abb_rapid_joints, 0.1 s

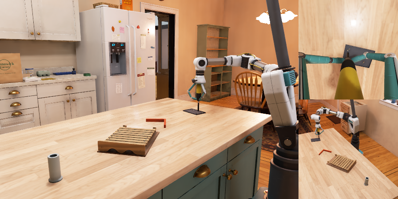R joints 122 42 -104 88 -77 87 -103, 627 -162 81, 1 1 -100, 85 -53 1, 20, tips 0 -17 166, 15 7 166, -13 7 166. Torso joints 170. Base. Camera -199 1302 446, 65 -73 -20, -75 -66 -1
MoveAbsJ [122.1,41.8,-104.4,88.2,-77.4,87.3,-103.5], vmax, fine, tool0;
g_MoveTo 19.7;
Set_thumb [0.0,-17.0,165.8];
Set_index [15.2,7.4,166.0];
Set_middle [-13.1,7.0,165.7];
Set_torso [169.8];
Set_base [0.0,0.0,0.0];

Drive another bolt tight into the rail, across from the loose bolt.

MoveAbsJ [123.5,41.5,-105.6,89.3,-76.9,87.2,-83.0], vmax, fine, tool0;
g_MoveTo 5.2;
Set_thumb [0.0,5.7,150.0];
Set_index [-11.8,-10.6,142.9];
Set_middle [5.9,-4.7,150.8];
Set_torso [168.8];
